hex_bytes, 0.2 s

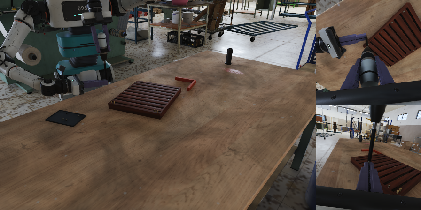R -265 459 1097, 86 10 49, 50 0 -87, 2. L -253 295 1097, 17 94 -30, 87 0 50, 37. Base. Camera 559, 0 47 88, 100 0 0

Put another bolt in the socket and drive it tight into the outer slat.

800800800800800800FFC81280683E800800800FF0800800800
